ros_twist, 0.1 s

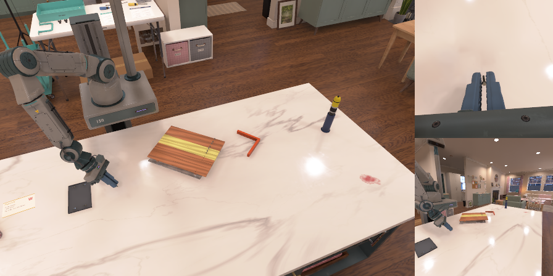R 484 -76 70, 30 48 -82, 86 -51 1, 6. Base. Camera 1300 30 1047, -66 26 -70, 38 92 -1

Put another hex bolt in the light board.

twist: {linear: {x: 0.000, y: 0.193, z: 0.001}, angular: {x: -0.35, y: 0.23, z: -0.53}}
gripper: {position: 0.000}
cmd_vel: {linear: {x: 0.000, y: 0.000}, angular: {z: 0.00}}
